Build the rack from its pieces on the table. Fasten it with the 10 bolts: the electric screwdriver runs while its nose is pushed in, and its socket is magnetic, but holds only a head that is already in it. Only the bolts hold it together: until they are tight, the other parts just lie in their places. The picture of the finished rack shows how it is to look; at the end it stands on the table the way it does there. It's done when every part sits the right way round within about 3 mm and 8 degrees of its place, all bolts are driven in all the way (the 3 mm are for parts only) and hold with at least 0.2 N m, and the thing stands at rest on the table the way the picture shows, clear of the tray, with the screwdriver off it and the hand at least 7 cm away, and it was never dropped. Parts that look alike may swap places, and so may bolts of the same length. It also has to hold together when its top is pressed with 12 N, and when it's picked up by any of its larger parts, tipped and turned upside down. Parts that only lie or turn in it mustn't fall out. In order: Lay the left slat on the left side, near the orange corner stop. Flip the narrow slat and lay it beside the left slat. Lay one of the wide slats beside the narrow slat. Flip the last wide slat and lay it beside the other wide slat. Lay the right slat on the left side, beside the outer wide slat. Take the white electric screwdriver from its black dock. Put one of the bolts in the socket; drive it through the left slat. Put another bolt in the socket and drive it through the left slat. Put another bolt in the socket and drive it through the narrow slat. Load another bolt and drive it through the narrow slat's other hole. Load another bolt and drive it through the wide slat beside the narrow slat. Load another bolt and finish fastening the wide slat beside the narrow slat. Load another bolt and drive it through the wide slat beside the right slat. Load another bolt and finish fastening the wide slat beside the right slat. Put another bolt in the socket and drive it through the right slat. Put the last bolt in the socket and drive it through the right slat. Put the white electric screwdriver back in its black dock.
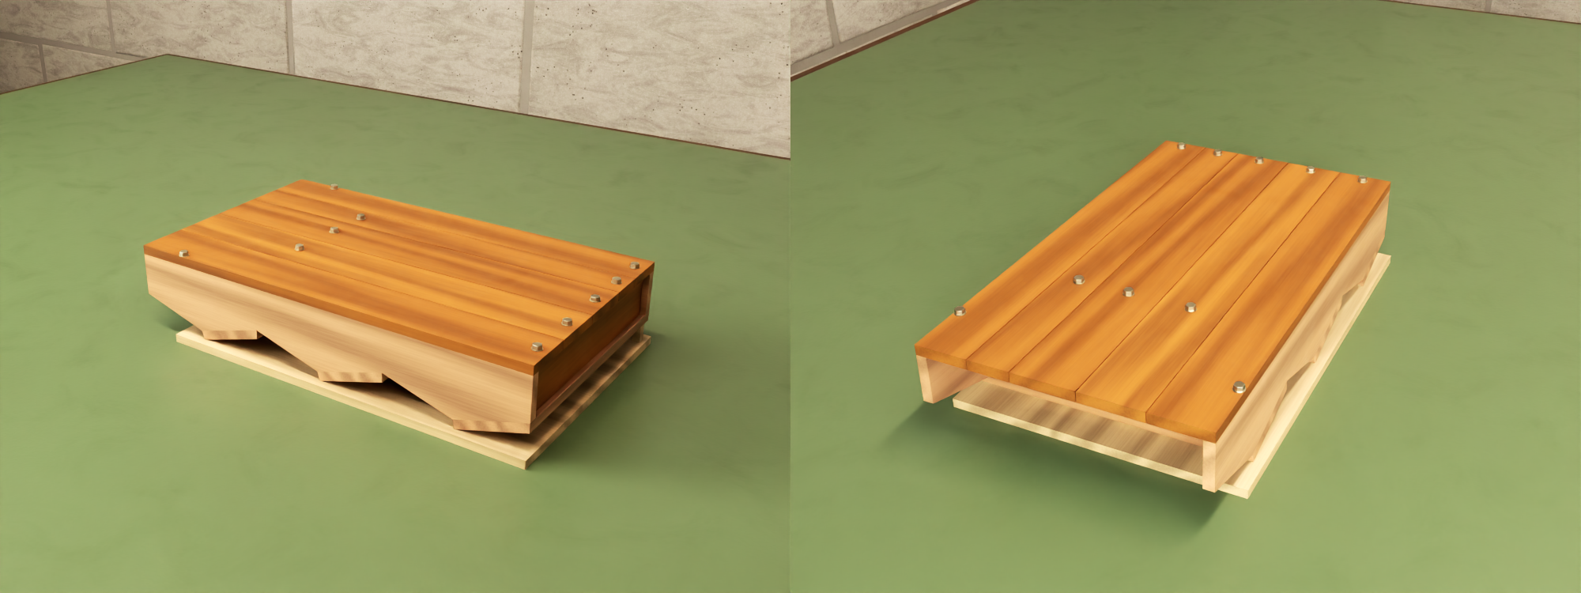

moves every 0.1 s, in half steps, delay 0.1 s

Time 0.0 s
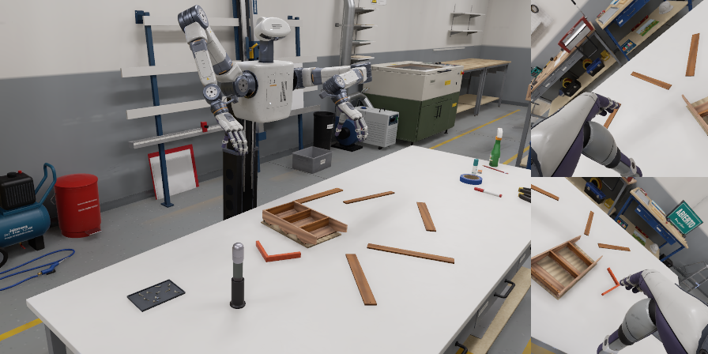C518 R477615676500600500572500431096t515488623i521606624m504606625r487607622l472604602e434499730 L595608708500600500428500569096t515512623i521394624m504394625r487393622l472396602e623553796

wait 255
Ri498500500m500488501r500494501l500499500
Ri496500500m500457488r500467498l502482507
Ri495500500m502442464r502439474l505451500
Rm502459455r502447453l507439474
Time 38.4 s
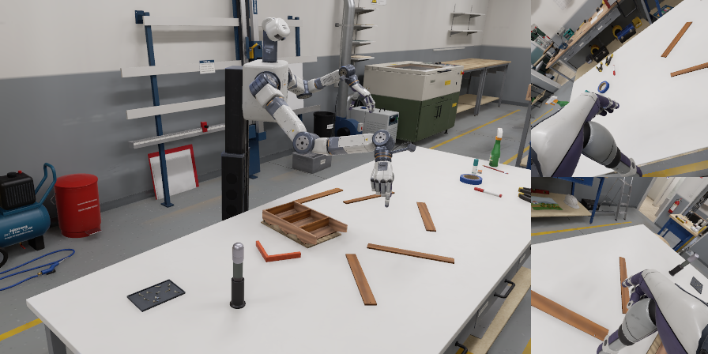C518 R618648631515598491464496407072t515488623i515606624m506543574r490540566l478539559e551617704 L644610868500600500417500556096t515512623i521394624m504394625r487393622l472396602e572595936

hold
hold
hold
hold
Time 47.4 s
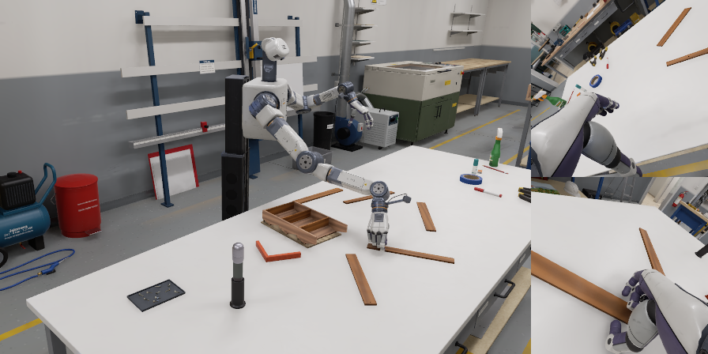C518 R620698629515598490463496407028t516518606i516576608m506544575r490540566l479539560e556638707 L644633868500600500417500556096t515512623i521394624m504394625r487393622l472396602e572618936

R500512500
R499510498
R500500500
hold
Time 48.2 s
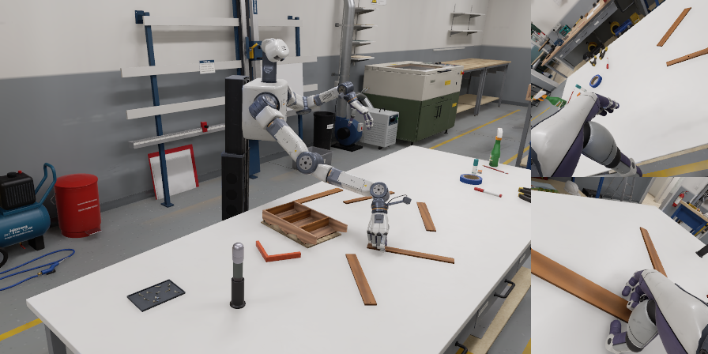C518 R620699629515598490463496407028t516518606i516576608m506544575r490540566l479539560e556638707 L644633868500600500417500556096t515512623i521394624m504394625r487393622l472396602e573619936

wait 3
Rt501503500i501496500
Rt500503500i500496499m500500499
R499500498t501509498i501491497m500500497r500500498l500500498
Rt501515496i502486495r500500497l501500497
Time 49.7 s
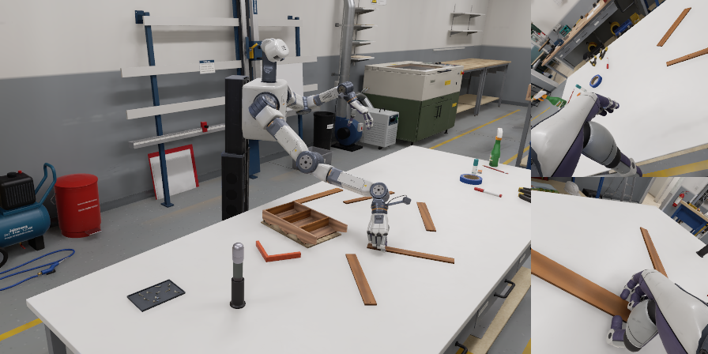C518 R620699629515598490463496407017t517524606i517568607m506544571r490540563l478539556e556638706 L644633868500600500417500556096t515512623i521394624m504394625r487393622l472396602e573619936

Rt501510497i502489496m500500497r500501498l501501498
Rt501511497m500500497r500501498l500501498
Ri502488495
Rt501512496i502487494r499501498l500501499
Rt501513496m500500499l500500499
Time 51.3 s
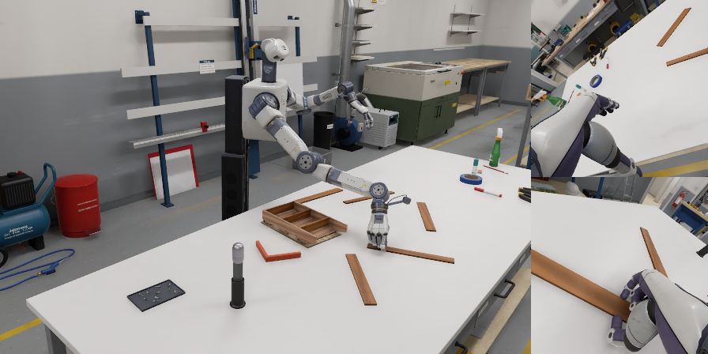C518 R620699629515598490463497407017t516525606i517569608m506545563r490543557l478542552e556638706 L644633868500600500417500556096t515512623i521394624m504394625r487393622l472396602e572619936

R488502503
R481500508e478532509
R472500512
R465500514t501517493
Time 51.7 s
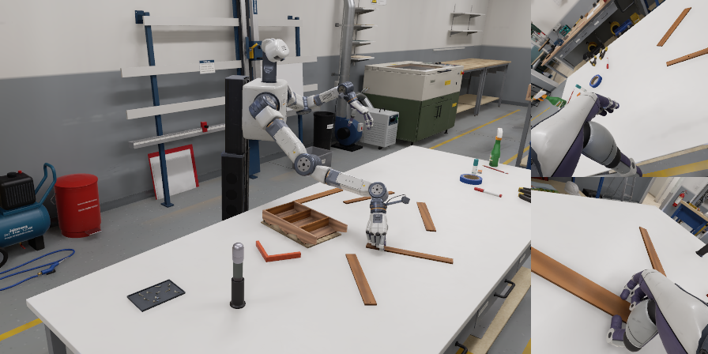C518 R619699630515598490463497407017t517525607i517568608m506545563r490543556l478542551e553641707 L644633868500600500417500556096t515512623i521394624m504394625r487393622l472396602e573619936

R461500516
R458500514
R464500513
R468502511
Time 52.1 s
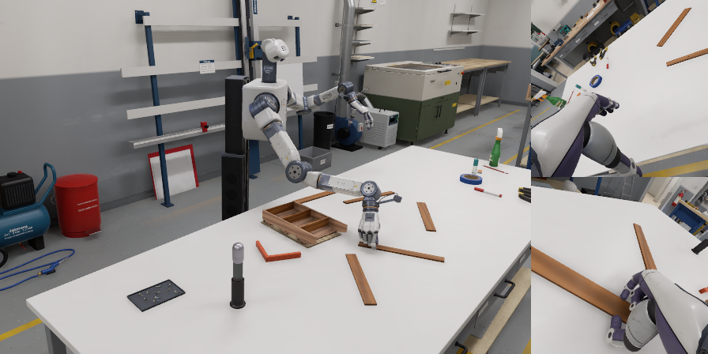C518 R611699633515598490463496407017t517525607i517568608m506545563r490543556l478542551e544650709 L644633868500600500417500556096t515512623i521394624m504394625r487393622l472396602e573619936

R478502509
R485502506
hold
hold
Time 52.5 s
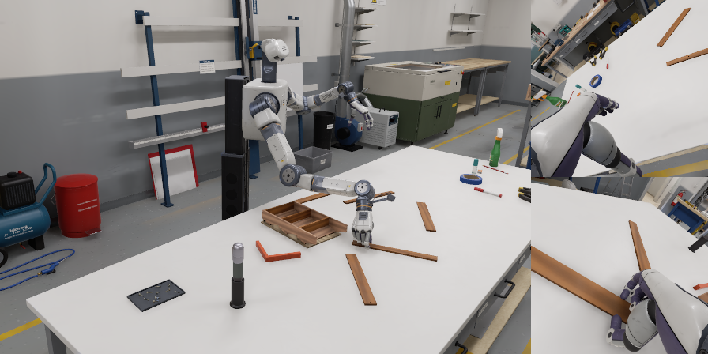C518 R606699634515598490463496407017t517525607i517568608m506545563r490543556l478542551e539654710 L644633868500600500417500556096t515512623i521394624m504394625r487393622l472396602e573619936

hold
hold
Rt501517492
hold
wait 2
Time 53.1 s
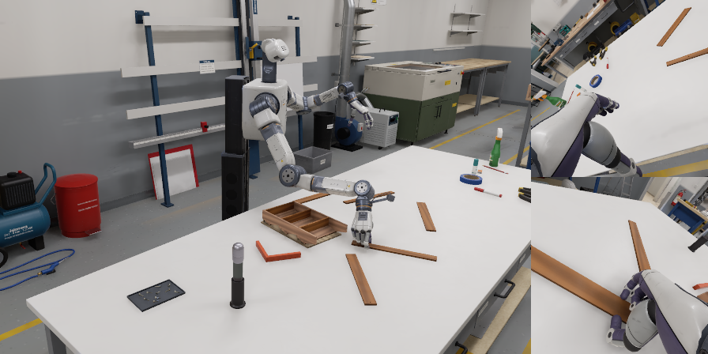C518 R606699635515598490463497407017t517525607i517568608m506545563r490543556l478542551e539654710 L644633868500600500417500556096t515512623i521394624m504394625r487393622l472396602e573619936

Rt500513495i502487495
Rt500505499i501495499
Rt500499500i500501500
Rt500496500i500503499
Rt499494500i499505499
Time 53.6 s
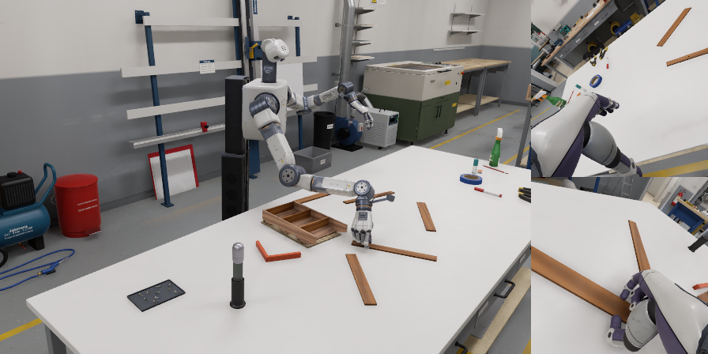C518 R606699635515598490463497407017t518524607i517568608m506545563r490543556l478542551e539654710 L644633868500600500417500556096t515512623i521394624m504394625r487393622l472396602e573619936

Rt498492501i499508500m500499505r500498503l500498504
Rt497493500i499506500m500498507r500499503l500499503
R500500500t498495500i500503500m500499507r500498506l501498506
Rm500500506r500500504l500499503
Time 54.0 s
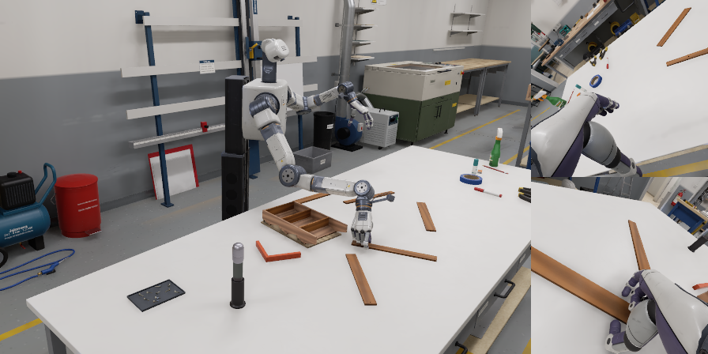C518 R606699634515598490463497407028t516517607i516576607m506543568r490542558l478540553e539654710 L644633868500600500417500556096t515512623i521394624m504394625r487393622l472396602e573619936

Rr500500504l500500503
Rt500498499r500500502l500500502
Rm500500501r500500502l501499502
Rt500499499l500500501
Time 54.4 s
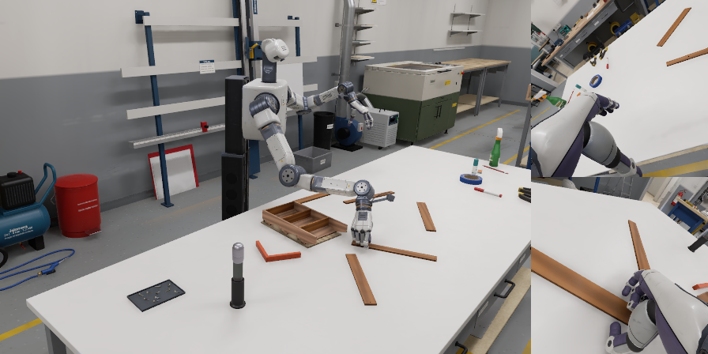C518 R606699634515598490463497407030t515515607i516577607m506543574r490541564l479539558e539654710 L644633868500600500417500556096t515512623i521394624m504394625r487393622l472396602e573619936

R500500500r500499501l500500501
R502494499r500499501
R502484499t501499499r500499501
R506474498t501501499
R511464495
R519458492t500501500
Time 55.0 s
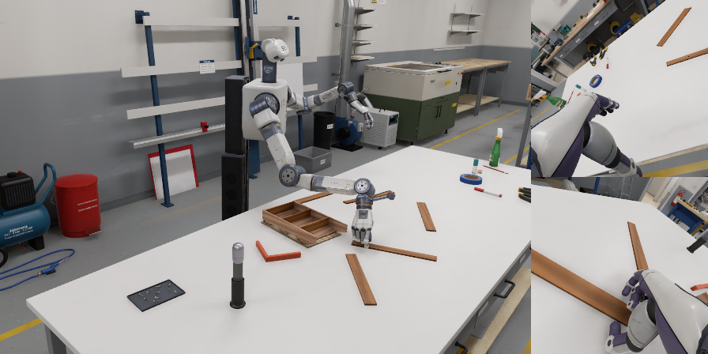C518 R606696634515598490463497407029t516516607i516577607m506543574r490540566l479539559e539654709 L644633868500600500417500556096t515512623i521394624m504394625r487393622l472396602e573619936

R530452487
R541452484
R548450480
R551452481
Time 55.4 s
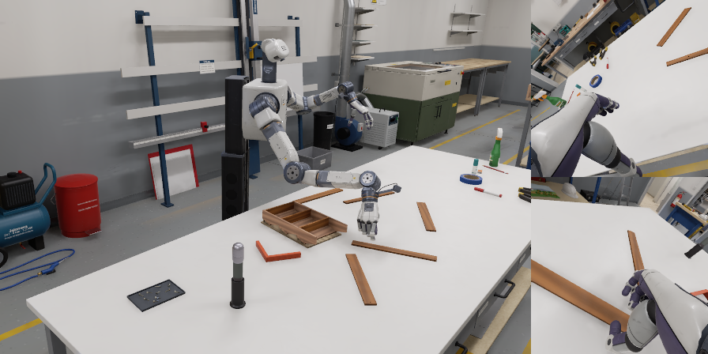C518 R612687632515598490463497407028t516517607i516577607m506543574r490540566l479539559e545649707 L644633868500600500417500556096t515512623i521394624m504394625r487393622l472396602e573619936

R550450479
R549450482
R545456483
R540462486
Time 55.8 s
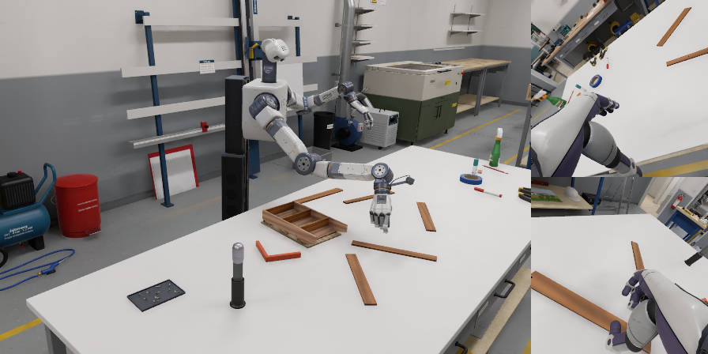C518 R621678628515598490463497407028t516517607i516577607m506543574r490540566l479539559e556637705 L644633868500600500417500556096t515512623i521394624m504394625r487393622l472396602e573619936

R530472489
R519482492
R509492495
hold
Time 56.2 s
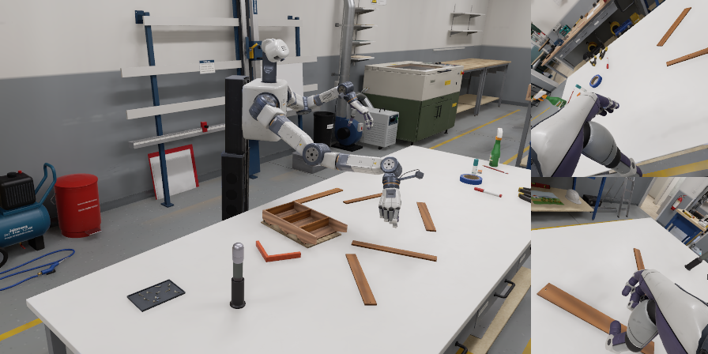C518 R628672626515598491463497407028t516517607i516577607m506543574r490540566l479539559e563627704 L644633868500600500417500556096t515512623i521394624m504394625r487393622l472396602e573619936

hold
hold
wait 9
R493496496
R480492489500504500500
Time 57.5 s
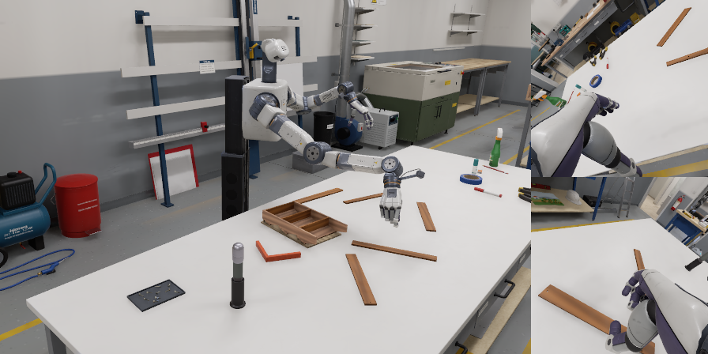C518 R628672626515598490463496407028t516517607i516577607m506543574r490540566l479539559e563627704 L644633868500600500417500556096t515512623i521394624m504394625r487393622l472396602e573619936

R458486479500508500500
R439480470500512500500
R418474461500514500500
R406468457500516500500
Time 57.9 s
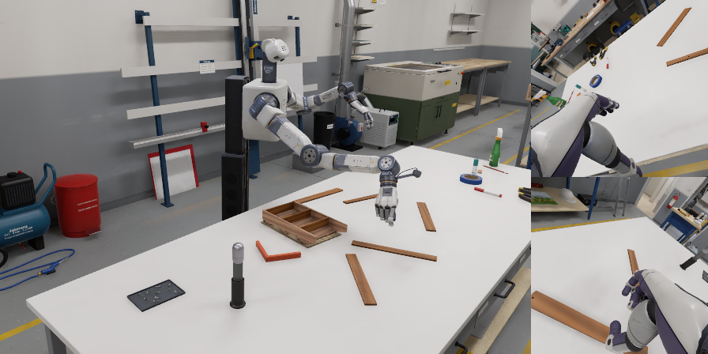C518 R621669622514598489459496409028t516517607i516577607m506543574r490540566l479539559e559630702 L644633868500600500417500556096t515512623i521394624m504394625r487393622l472396602e573619936

R398466451500518500500
R398464449500518500500
R407468452501518502500
R417470458501516502500
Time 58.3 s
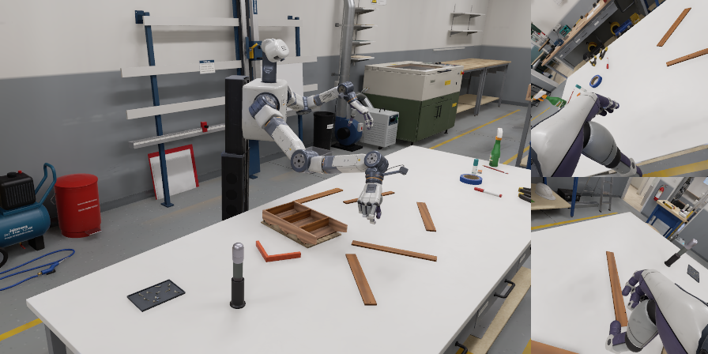C518 R602663613514598488449496414028t516517607i516577607m506543574r490540566l479539559e549634696 L644633868500600500417500556096t515512623i521394624m504394625r487393622l472396602e573619936

R439476470500512500500
R459482481500508500500
R478490490
hold
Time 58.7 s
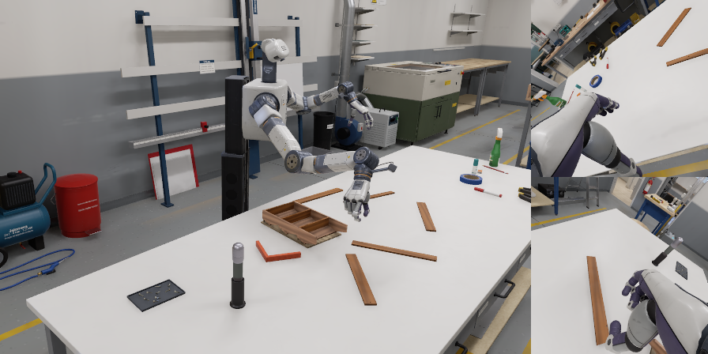C518 R589658606512598487441497419028t516517607i516577607m506543574r490540566l479539559e543633692 L644633868500600500417500556096t515512623i521394624m504394625r487393622l472396602e573619936

hold
hold
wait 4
B500500501
B498497509
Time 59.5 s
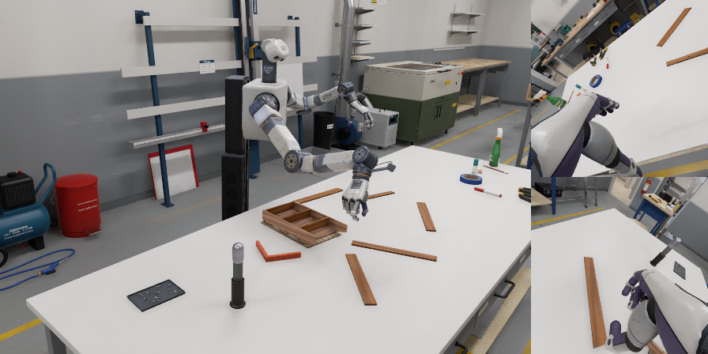C518 R588657606512598487441496419028t516517607i516577607m506543574r490540566l479539559e542633692 L644633868500600500417500556096t515512623i521394624m504394625r487393622l472396602e573619936

B495492525
B492486544
B489483557
B487482563
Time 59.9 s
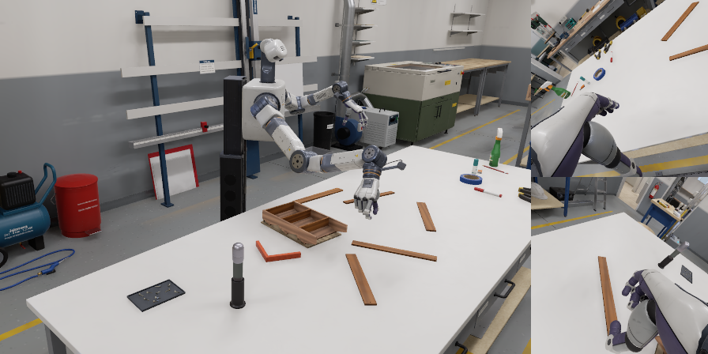C518 R603657611513598488448496415028t516517607i516577607m506543574r490540566l479539559e548633692 L636633877500600500413500549096t515512623i521394624m504394625r487393622l472396602e562619938

B488483560
B489486551
B492491533
R500502500 B496496514
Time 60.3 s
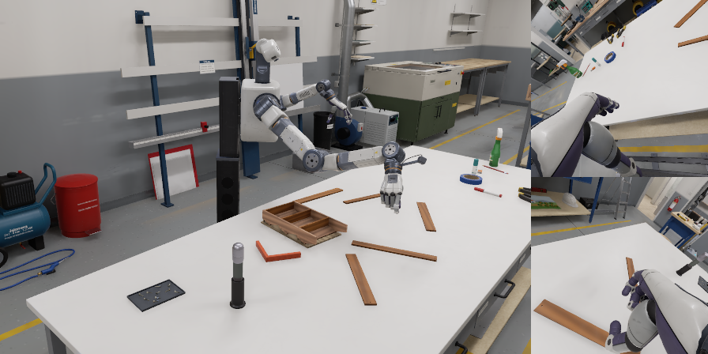C518 R628657624515598490463496407028t516517607i516577607m506543574r490540566l479539559e562633696 L618633892500600500406501534096t515512623i521394624m504394625r487393622l472396602e534619940

hold
hold
hold
hold
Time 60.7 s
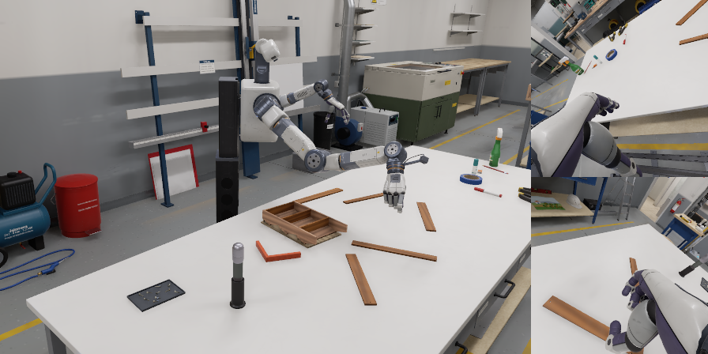C518 R630657625515598490464496407028t516517607i516577607m506543574r490540566l479539559e563633697 L617633893500600500406500533096t515512623i521394624m504394625r487393622l472396602e530619940

hold
hold
hold
hold
hold
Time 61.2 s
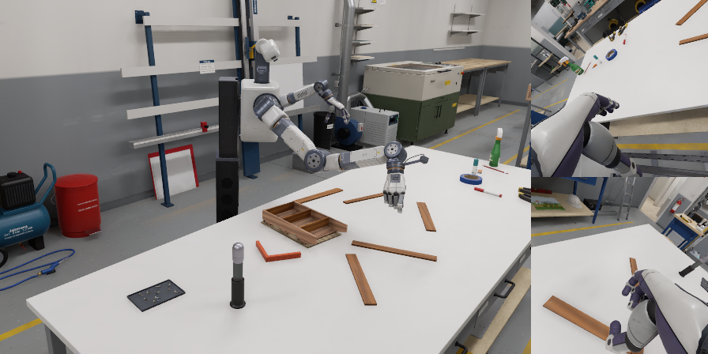C518 R630657625515598490464496407028t516517607i516577607m506543574r490540566l479539559e563633697 L617633893500600500406500533096t515512623i521394624m504394625r487393622l472396602e530619940

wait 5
R500508500 L500508500
R500524500e500524500 L500524500e500524500
R500542500e500544500 L500542500e500544500
R500554500e502558499 L500554500e502558501
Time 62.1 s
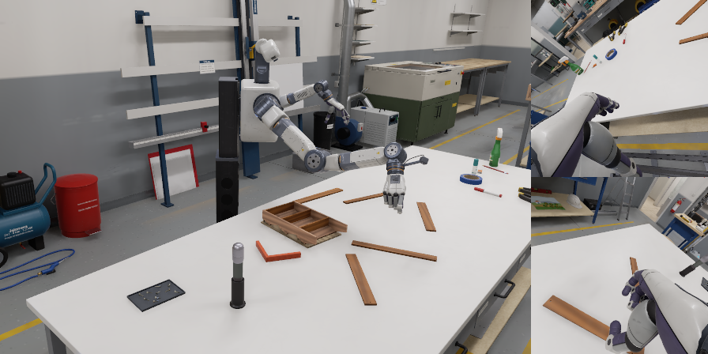C518 R629659625515598490464496407028t516517607i516577607m506543574r490540566l479539559e563634697 L617635893500600500406500533096t515512623i521394624m504394625r487393622l472396602e530620940

R502554499e501558498 L502552499e502556501
R500550500e501554498 L500548500e502552501
R500534500e501540498 L500534500e502538501
R500516500 L498518501
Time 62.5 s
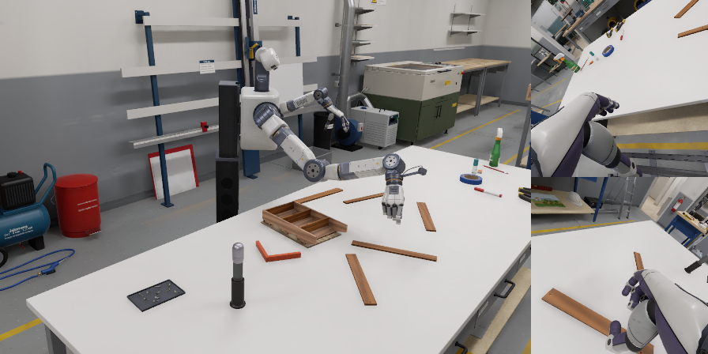C518 R630670625515598490464496407028t516517607i516577607m506543574r490540566l479539559e563645697 L617645893500600500406500533096t515512623i521394624m504394625r487393622l472396602e530631940

hold
hold
L500502500
hold
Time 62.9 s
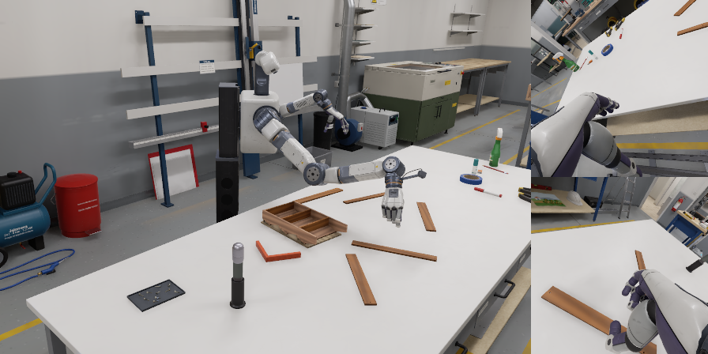C518 R630671625515598490464496407028t516517607i516577607m506543574r490540566l479539559e563647697 L617647893500600500406500533096t515512623i521394624m504394625r487393622l472396602e530633940

hold
hold
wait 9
R500510500
R500522500500502500500
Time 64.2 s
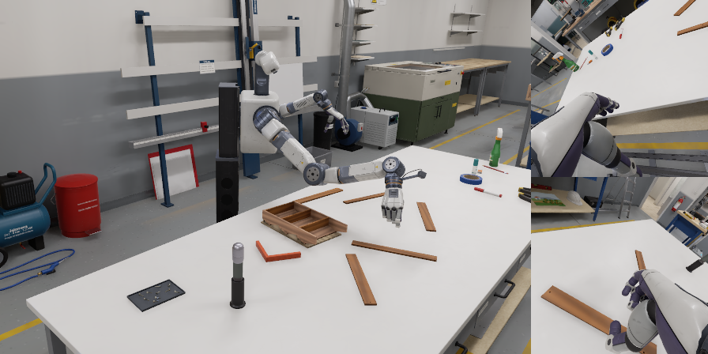C518 R630672625515598490464496407028t516517607i516577607m506543574r490540566l479539559e563647697 L617648893500600500406500533096t515512623i521394624m504394625r487393622l472396602e530634940

R500544500
R499562498500504500500
R498576499500504500500
R498576499500504500500
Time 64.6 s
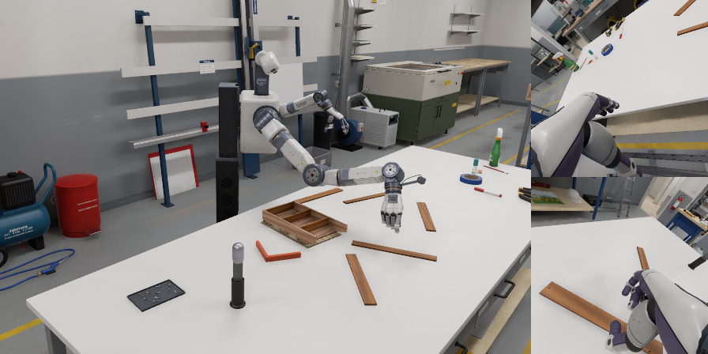C518 R629679625515598490462496407028t516517607i516577607m506543574r490540566l479539559e563649698 L617648893500600500406500533096t515512623i521394624m504394625r487393622l472396602e530634940

R498566499500504500500
R499554496
R499538498
R500526500
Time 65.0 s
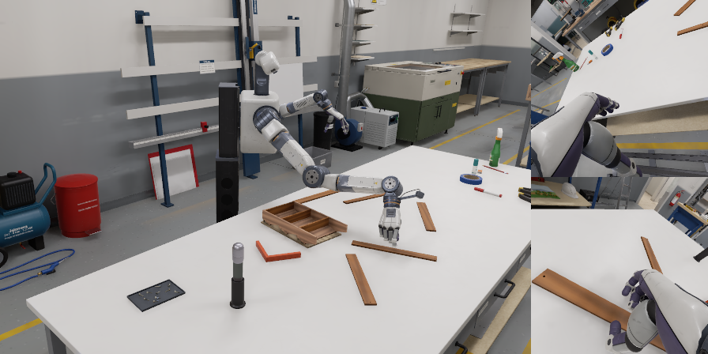C518 R629692625514598490460496408028t516517607i516577607m506543574r490540566l479539559e563651699 L617648893500600500406500533096t515512623i521394624m504394625r487393622l472396602e530634940

R501512502
hold
hold
hold
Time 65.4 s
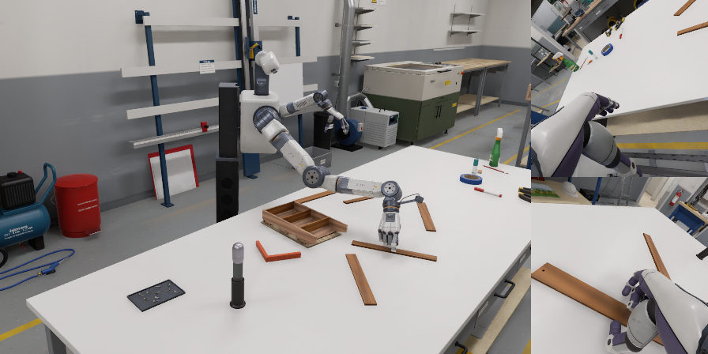C518 R629696625514598490460496408028t516517607i516577607m506543574r490540566l479539559e563651700 L617648893500600500406500533096t515512623i521394624m504394625r487393622l472396602e530634940

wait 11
R500502500
R500506500
R500510500
R500512500
R500512500
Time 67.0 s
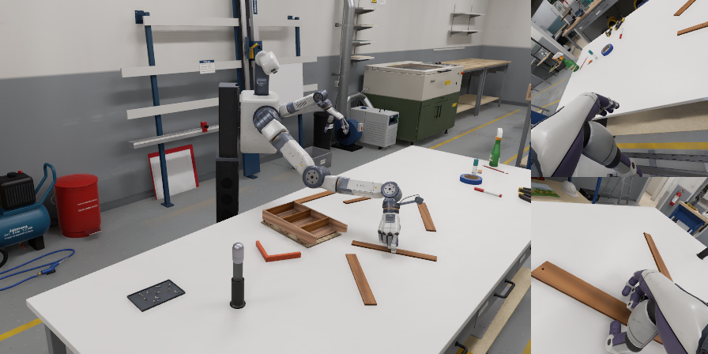C518 R629697625514598490460496408028t516517607i516577607m506543574r490540566l479539559e563651700 L617648893500600500406500533096t515512623i521394624m504394625r487393622l472396602e530634940

R500512500
R500512500
R500512500
R500500500
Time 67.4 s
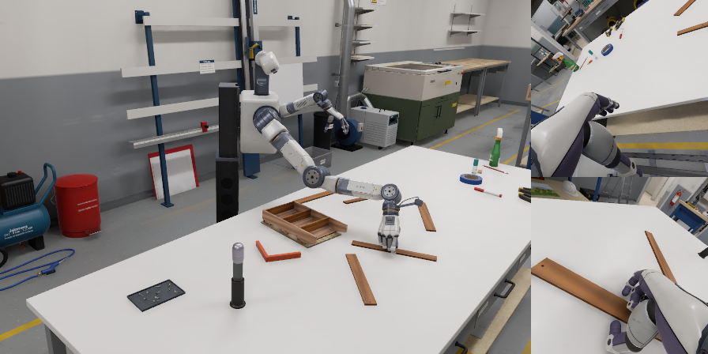C518 R629699625514598490460496408028t516517607i516577607m506543574r490540566l479539559e563651700 L617648893500600500406500533096t515512623i521394624m504394625r487393622l472396602e530634940

hold
hold
hold
hold
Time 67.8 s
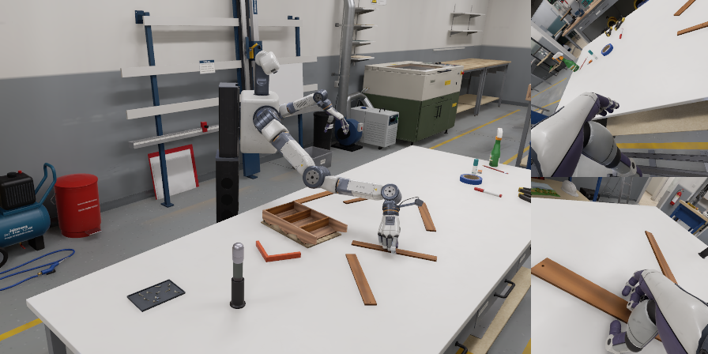C518 R629699625514598490460496408028t516517607i516577607m506543574r490540566l479539559e563651700 L617648893500600500406500533096t515512623i521394624m504394625r487393622l472396602e530634940

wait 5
Rt501503500i500498500
Rt500506499i500495499m500500499r500500499l500500499
Rt501512497i501489497m500500497r500500497l500500497
Rt501517495i502484494m500500497l501500497
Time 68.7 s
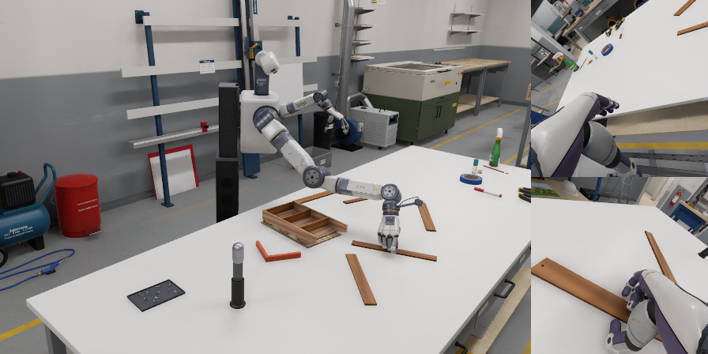C518 R629699625514598490460496408024t516520606i516574607m506543574r490540565l478539559e563651700 L617648893500600500406500533096t515512623i521394624m504394625r487393622l472396602e530634940

Rt501514496m500500497r500500497l501501497
R500504500t501510497i501491497m500500497r500500497l501501498
R500506500t501505498i501495499m500500497l500501498
R500510500t500501499i500499500m500500497r500500497l500500498
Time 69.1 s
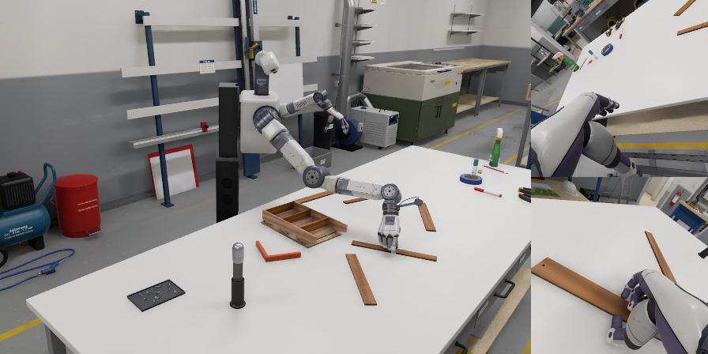C518 R629699625514598490460496408016t517526606i517570606m506543570r490540561l479540555e563651700 L617648893500600500406500533096t515512623i521394624m504394625r487393622l472396602e530634940

Rt500499500i500500501m500500497l500500498
R500508500t500498501i500501501m500500497r500501498l500501498
Rt499500500i500499500m500501499l500501499
Rt500503500i500496499r499502500
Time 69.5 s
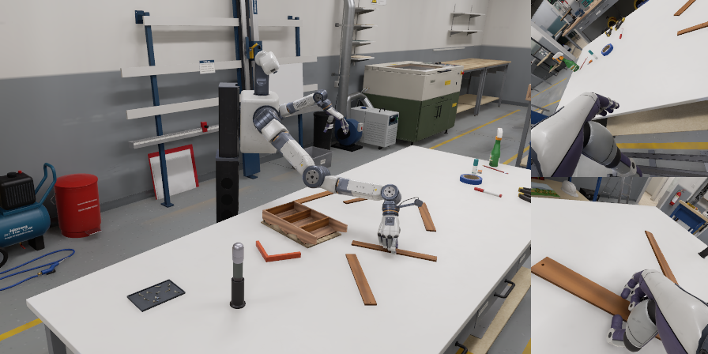C518 R629699625514598490460496408017t517525605i517570607m506543565r490541558l479541552e563651700 L617648893500600500406500533096t515512623i521394624m504394625r487393622l472396602e530634940

R500506500t500507498i501493497m500501499r499501499
Rm500501498r500501499l500500499
R500508500t501509499i502492498r500501498
Ri501492498
Rt501511497i502489496
Rt501516494i502484493
hold
